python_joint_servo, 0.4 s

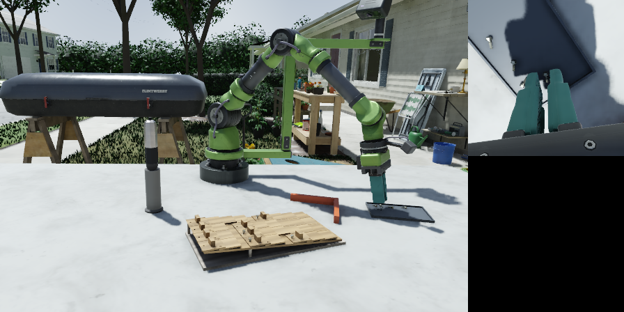R joints -53 39 1 93 -13 42 174, 303 412 39, 13 16 -98, 78 -63 0, 11. Camera 1157 4 359, -97 2 -24, 2 100 1
arm.servo_j([-0.928, 0.684, 0.019, 1.618, -0.229, 0.736, 3.030])
arm.gripper.move(0.011)

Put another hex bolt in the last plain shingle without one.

arm.servo_j([-0.930, 0.709, 0.016, 1.590, -0.226, 0.737, 3.030])
